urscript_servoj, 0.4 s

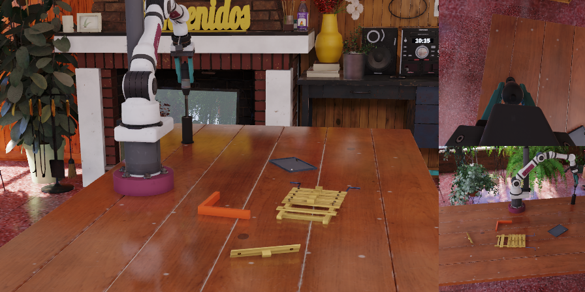R joints -92 41 61 -20 70 -19, -21 575 238, -1 32 -95, 100 4 1, 33. Camera 556 -1611 514, -20 95 -23, 98 20 -1
servoj([-1.6102, 0.7119, 1.0701, -0.3435, 1.2162, -0.3358])
rq_move(151)

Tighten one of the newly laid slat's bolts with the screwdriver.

servoj([-1.5171, 0.6725, 1.0411, -0.3575, 1.3028, -0.4050])
rq_move(255)
